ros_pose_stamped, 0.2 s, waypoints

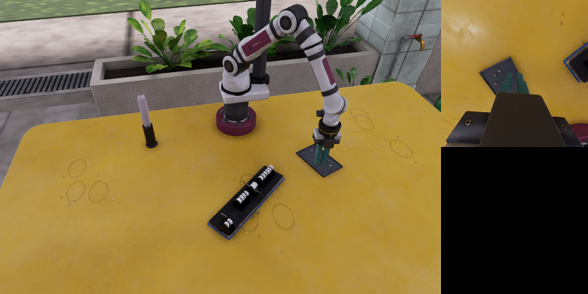R 329 233 47, 1 0 -100, -18 -98 0, 11. Camera 1053 -237 860, -73 11 -68, 18 98 -2
pose: {position: {x: 0.3286, y: 0.2331, z: 0.0468}, orientation: {x: 0.996, y: -0.091, z: 0.004, w: 0.002}}
gripper: {position: 0.0112}

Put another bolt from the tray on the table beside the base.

pose: {position: {x: 0.2958, y: 0.2591, z: 0.0468}, orientation: {x: 0.997, y: 0.083, z: 0.000, w: 0.001}}
